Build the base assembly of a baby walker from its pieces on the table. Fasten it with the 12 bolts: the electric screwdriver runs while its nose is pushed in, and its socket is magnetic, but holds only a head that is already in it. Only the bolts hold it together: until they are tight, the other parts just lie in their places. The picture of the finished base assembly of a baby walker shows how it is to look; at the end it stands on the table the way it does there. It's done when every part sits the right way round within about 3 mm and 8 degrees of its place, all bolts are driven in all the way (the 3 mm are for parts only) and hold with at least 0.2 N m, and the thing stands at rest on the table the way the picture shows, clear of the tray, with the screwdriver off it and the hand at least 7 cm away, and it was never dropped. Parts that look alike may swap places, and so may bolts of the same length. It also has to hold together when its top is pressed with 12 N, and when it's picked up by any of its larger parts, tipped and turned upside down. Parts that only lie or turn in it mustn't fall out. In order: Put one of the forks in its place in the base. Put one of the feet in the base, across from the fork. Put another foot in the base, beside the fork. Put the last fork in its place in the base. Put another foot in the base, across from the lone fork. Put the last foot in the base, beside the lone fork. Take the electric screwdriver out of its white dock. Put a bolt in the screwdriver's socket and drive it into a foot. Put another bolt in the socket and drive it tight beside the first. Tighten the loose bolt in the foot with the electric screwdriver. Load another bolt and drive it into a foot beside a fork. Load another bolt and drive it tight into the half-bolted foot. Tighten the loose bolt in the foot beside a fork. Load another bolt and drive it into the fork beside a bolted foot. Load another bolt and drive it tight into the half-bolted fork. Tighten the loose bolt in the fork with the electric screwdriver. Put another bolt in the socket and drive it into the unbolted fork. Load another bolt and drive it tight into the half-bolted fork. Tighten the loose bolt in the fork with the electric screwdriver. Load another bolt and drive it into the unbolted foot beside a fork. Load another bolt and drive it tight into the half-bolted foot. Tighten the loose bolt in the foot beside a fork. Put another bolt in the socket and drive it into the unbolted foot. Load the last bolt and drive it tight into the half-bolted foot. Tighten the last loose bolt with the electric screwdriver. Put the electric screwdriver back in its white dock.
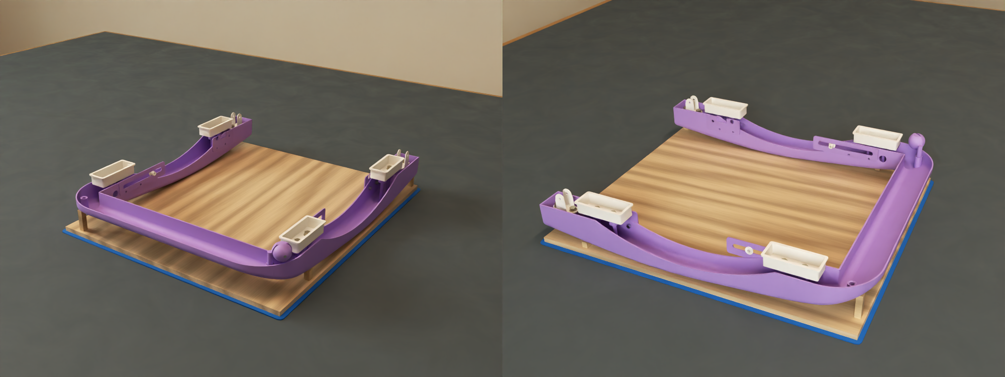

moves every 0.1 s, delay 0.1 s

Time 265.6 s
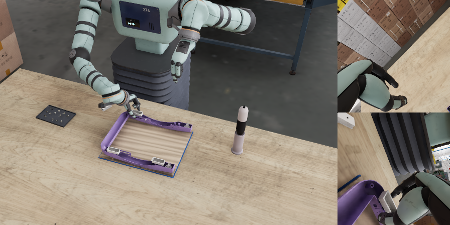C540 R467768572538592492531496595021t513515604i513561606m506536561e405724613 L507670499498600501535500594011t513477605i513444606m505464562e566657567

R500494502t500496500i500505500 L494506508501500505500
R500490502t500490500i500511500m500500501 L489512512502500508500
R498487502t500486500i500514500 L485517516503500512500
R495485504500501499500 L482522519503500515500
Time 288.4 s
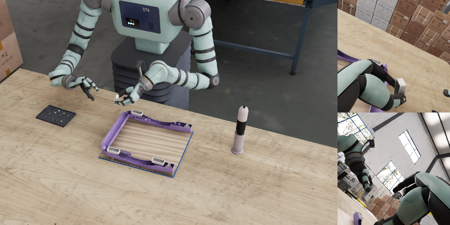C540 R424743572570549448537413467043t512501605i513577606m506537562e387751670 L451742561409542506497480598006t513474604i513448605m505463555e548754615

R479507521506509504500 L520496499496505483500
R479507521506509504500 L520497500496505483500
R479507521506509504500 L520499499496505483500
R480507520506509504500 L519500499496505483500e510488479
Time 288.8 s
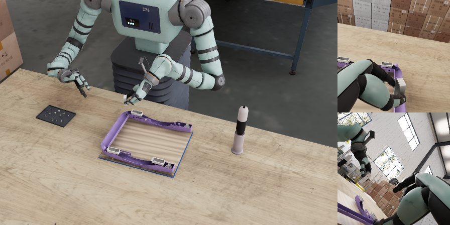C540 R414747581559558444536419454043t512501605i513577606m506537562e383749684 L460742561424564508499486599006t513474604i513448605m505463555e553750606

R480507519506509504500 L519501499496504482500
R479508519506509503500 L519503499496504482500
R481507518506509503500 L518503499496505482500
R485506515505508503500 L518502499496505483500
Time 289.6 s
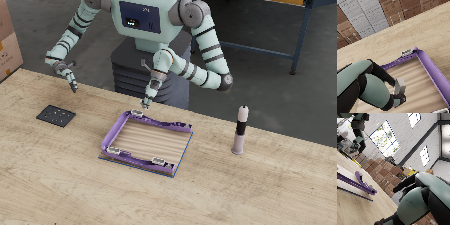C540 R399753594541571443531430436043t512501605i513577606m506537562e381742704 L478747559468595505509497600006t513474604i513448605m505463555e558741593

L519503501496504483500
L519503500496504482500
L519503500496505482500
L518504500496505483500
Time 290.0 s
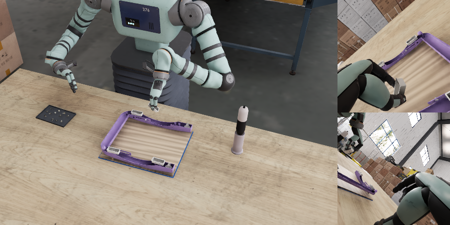C540 R399753594541571443531430436043t512501605i513577606m506537562e381742704 L487749559495600500516500599006t513474604i513448605m505463555e560738590

L518506500496504483500t501494499
L519508499496504482500
L519509499496505482500
L519510500496504483500e508494499
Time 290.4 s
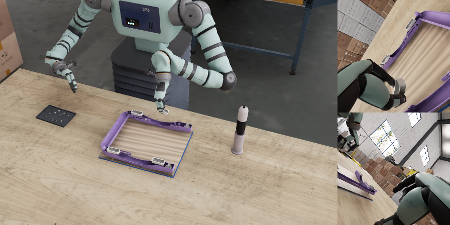C540 R399753594541571443531430436043t512501605i513577606m506537562e381742704 L495752558521598493523502597006t513474605i513448605m505463555e561737589

L520511500495504483500
L519511500496505483500
L517512500497504485500
L514512500497503487500
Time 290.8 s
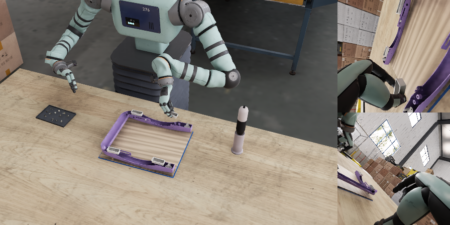C540 R399753594541571443531430436043t512501605i513577606m506537562e381742704 L504758558544588485530501595006t513474605i513448605m505463555e565734589

L511511501497502490500
L508509501498502493500
L505507501
L502504501
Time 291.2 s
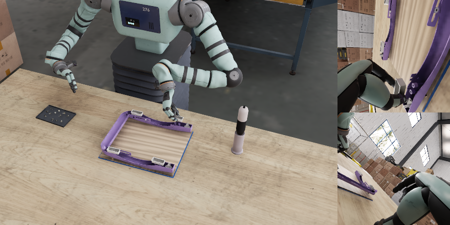C540 R399753594541571443531430436043t512501605i513577606m506537562e381742704 L509763557555581480534500594006t513474605i513448605m505463555e567733589

hold
hold
L500499501
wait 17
L501500501499500499500
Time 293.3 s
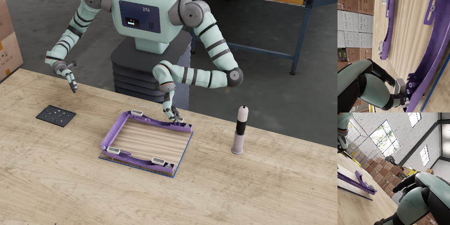C540 R399753594541571443531430436043t512501605i513577606m506537562e381742704 L509764558555581480534500594006t513474605i513448605m505463555e568732589

L500502501498499498500
L499505501498499497500
L499506501497500496500
L500505500497500497500e496501497
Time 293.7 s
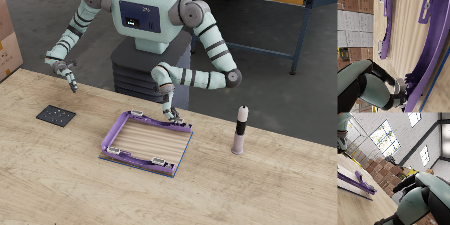C540 R399753594541571443531430436043t512501605i513577606m506537562e381742704 L509766558558578479533501594006t513474605i513448605m505463555e566734590

L500504500
L500502501
L501501501500500500500
hold
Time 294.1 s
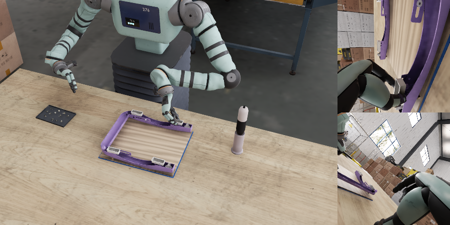C540 R399753594541571443531430436043t512501605i513577606m506537562e381742704 L509768558560577477533503594006t513474605i513448605m505463555e565734589

L500500501
hold
Lt500494498
hold
hold
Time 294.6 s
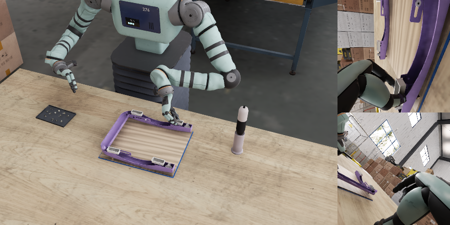C540 R399753594541571443531430436043t512501605i513577606m506537562e381742704 L509768558560576477533503594006t513474605i513448605m505463555e565734589

hold
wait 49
Lt500497499i500503499
Lt500499500i500501500
Lt500501500i500499500
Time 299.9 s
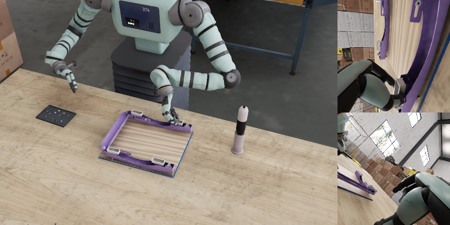C540 R399753594541571443531430436043t512501605i513577606m506537562e381742704 L509768558560576477533503594007t513474604i513448605m505463555e565734589

Lt500501500i500498500
Lt500502500i500497500
Lt500502500i500496500
Lt500507500i500490500m500500502
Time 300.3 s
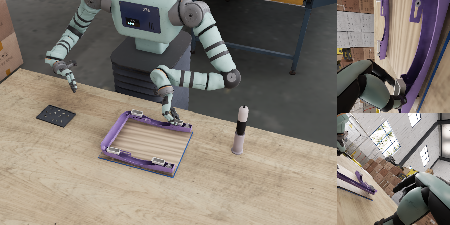C540 R399753594541571443531430436043t512501605i513577606m506537562e381742704 L509768558560576477533503594010t512477604i513447605m505463555e565734589

Li500490500
Li500495500m500502504
Lm500500505
L500497501m500500505
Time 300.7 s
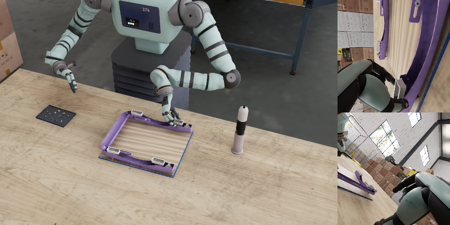C540 R399753594541571443531430436043t512501605i513577606m506537562e381742704 L509768558560577477533502594020t512483604i513438605m505464558e565734589

L500496501
L500493500
L500488500
L497484499500501501500
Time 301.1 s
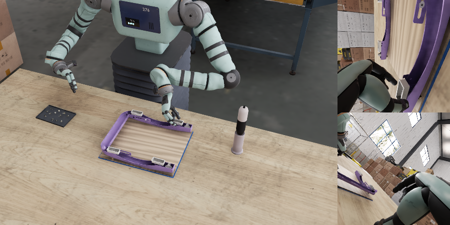C540 R399753594541571443531430436043t512501605i513577606m506537562e381742704 L508766557560577477533502594020t512483604i513438605m505463562e565735589

L493480497500503503500e497498495
L488477494500504506500
L482475492500506508500
L477474490500508510500e496480475
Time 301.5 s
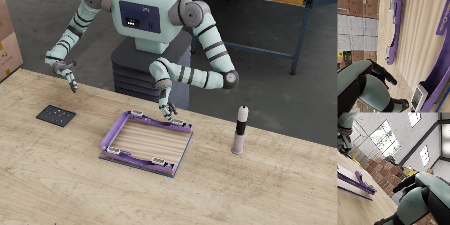C540 R399753594541571443531430436043t512501605i513577606m506537562e381742704 L504757555554581475537504593020t512483604i513438605m505463562e564735588

L474474488501509512500
L473473488501510513500
L474474488500510513500
L476476488500509512500
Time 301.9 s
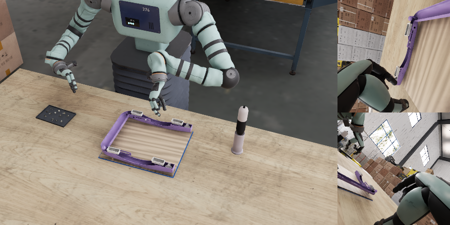C540 R399753594541571443531430436043t512501605i513577606m506537562e381742704 L492746550535589469548511587020t512483604i513438605m505463562e561725577

L479479489501508510500
L484483492501506508500
L490489496500504506500
L494493498
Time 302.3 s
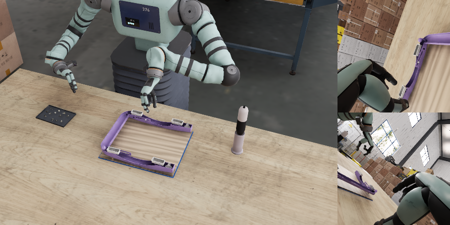C540 R399753594541571443531430436043t512501605i513577606m506537562e381742704 L483739545519593467555517582020t512483604i513438605m505463562e560719572

L498496500500501501500
hold
hold
hold
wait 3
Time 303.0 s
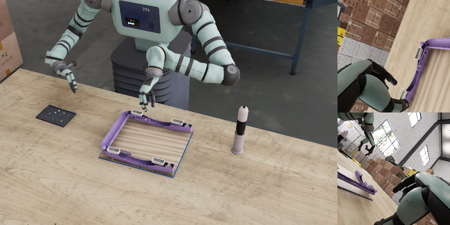C540 R399753594541571443531430436043t512501605i513577606m506537562e381742704 L481738545517593467556518581020t512483604i513438605m505463562e560718571

hold
Lt500501501i500498501m500500502
Lt500508501i501491501m500501511
Lt500518501i502482501m499488531
Lt500523499i504478499m498461539
Lt501519497i504485498m499449529
Li503491498m500459512
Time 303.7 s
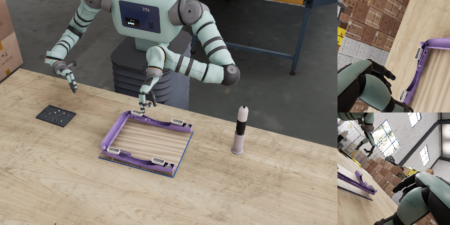C540 R399753594541571443531430436043t512501605i513577606m506537562e381742704 L481738545517593467556518581051t512499606i515420606m504452594e560718571

Lm500481501
Lm500493499
Lt500501500
hold
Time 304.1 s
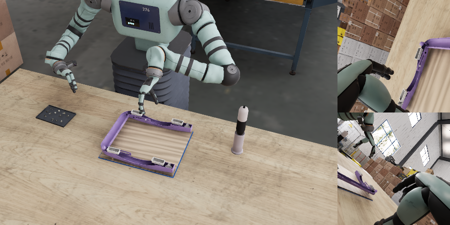C540 R399753594541571443531430436043t512501605i513577606m506537562e381742704 L481738545517593467556518581081t513510603i518411604m504412605e560718571

Lm500499500
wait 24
L501498501500500501500
L502494503501501502500
L503489505503501503500
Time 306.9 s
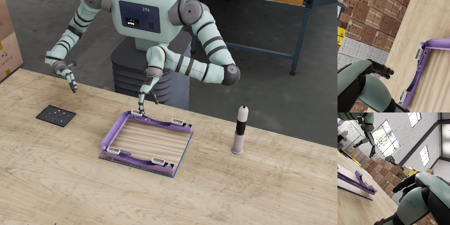C540 R399753594541571443531430436043t512501605i513577606m506537562e381742704 L482737545516593468556518581081t513510603i518411604m504410605e560718571

L506480506506501505500
L509472507509501507500
L511465509512502509500
L512461511514503510500
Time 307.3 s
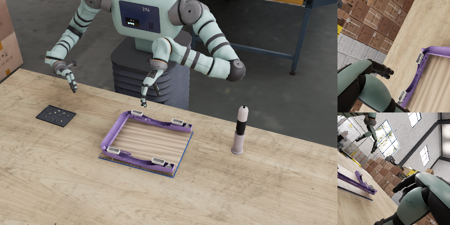C540 R399753594541571443531430436043t512501605i513577606m506537562e381742704 L484728548507597478556514581081t513510603i518411604m504410605e565712571

L513459512514503511500
L513460511514502512500
L515464510514502512500
L517469509513502513500
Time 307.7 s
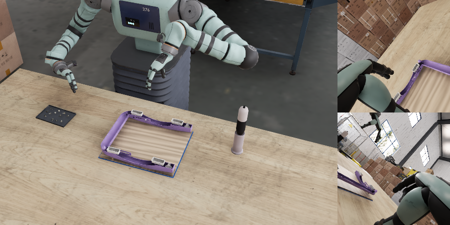C540 R399753594541571442531430436043t512501605i513577606m506537562e381742704 L489711553490599499558507581081t513510603i518411604m504410605e576699573

L520476508511501514500e525503526
L523483506510500515500
L525488505510500516500
L527491505509499516500
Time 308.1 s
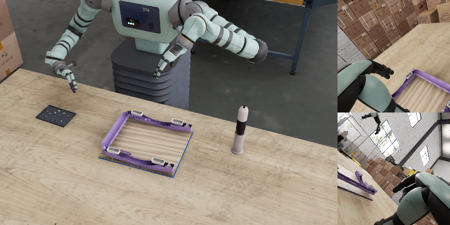C540 R399753594541571443531430436043t512501605i513577606m506537562e381742704 L498702557469594515558506581081t513510603i518411604m504410605e587698584

L529493505508498516500e508537535
L531494505507498516500
L534494505505497516500
L536494505504496517500
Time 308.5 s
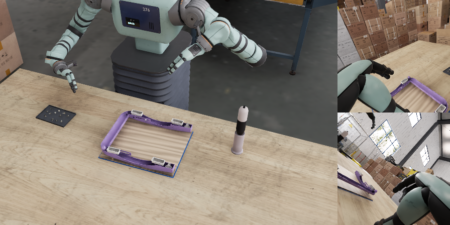C540 R399753594541571443531430436043t512501605i513577606m506537562e381742704 L510698559446581524554511584081t513510603i518411604m504410605e591713600

L538494505503495517500e495531536
L540495504503494517500
L540496502502494517500
L539496500502493516500e489520526
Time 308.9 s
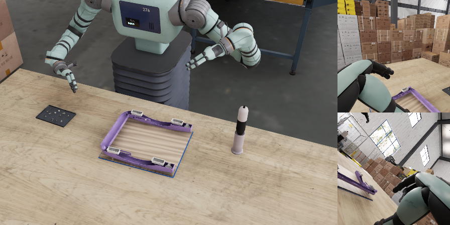C540 R399753594541571443531430436043t512501605i513577606m506537562e381742704 L526695561425562521542521588081t513510603i518411604m504410605e590727616

L539497499501492516500
L539498497501492516500
L539498496501492516500
L538498494502491515500e491511510
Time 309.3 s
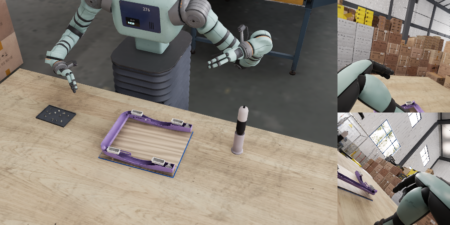C540 R399753594541571443531430436043t512501605i513577606m506537562e381742704 L543694559410541513526528593081t513510603i518411604m504410605e585734626

L538501491503490515500
L537505488503489514500
L536509486504488513500
L535514485504488512500e489510499
